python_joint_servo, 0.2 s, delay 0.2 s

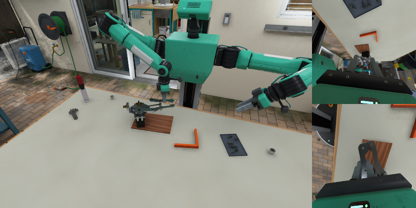R joints 127 23 -124 130 -72 56 155, 391 -77 907, 0 0 -100, 89 45 0, 14. L joints 98 82 -89 112 -46 75 106, 476 327 1017, 0 -71 -70, 98 -15 15, 39. Torso joints 537. Base. Camera 1177 195 1510, -73 -31 -61, -37 93 -3
right.servo_j([2.219, 0.405, -2.163, 2.273, -1.256, 0.984, 2.701])
right.gripper.move(0.014)
left.servo_j([1.718, 1.425, -1.547, 1.955, -0.807, 1.312, 1.852])
left.gripper.move(0.039)
torso.move(0.537)
base.move(0.000, 0.000, 0.000)

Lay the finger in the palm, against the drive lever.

right.servo_j([2.214, 0.401, -2.169, 2.276, -1.267, 0.976, 2.710])
right.gripper.move(0.007)
